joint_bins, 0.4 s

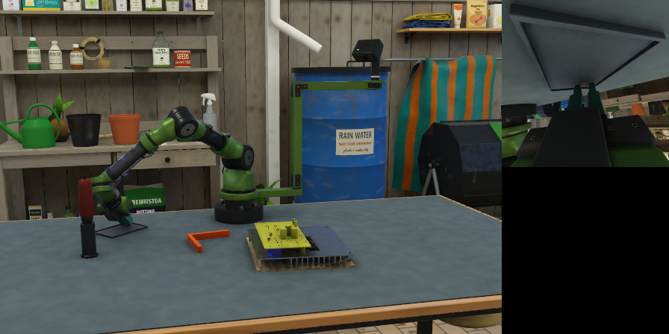R joints 41 59 -41 89 -25 87 -76, 29 -381 24, -65 31 -69, -43 -90 0, 14. Camera 1863 -316 510, -97 19 -17, 19 98 -1

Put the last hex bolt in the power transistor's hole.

127 139 127 116 116 147 124 38
